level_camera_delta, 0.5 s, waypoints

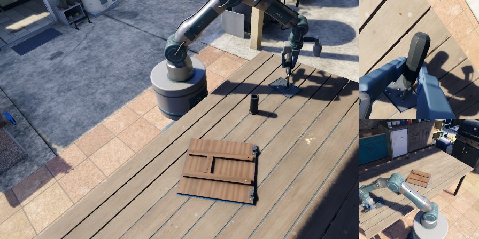R 487 953 1230, 2 100 8, 97 0 -25, 29. Base. Camera 1770, -11 72 69, 99 15 0

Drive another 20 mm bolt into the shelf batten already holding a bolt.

R497500491501500500471
